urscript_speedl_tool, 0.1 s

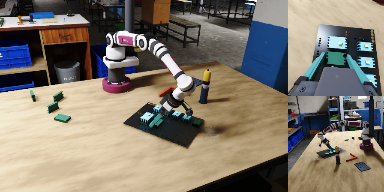R 71 595 883, -43 86 26, 52 0 86, 72. Camera 621, 1 47 88, 100 -2 0

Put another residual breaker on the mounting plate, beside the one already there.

speedl(in_tool([0.045, -0.012, -0.062, 0.00, 0.00, 0.00]), a=5)
rq_move(24)
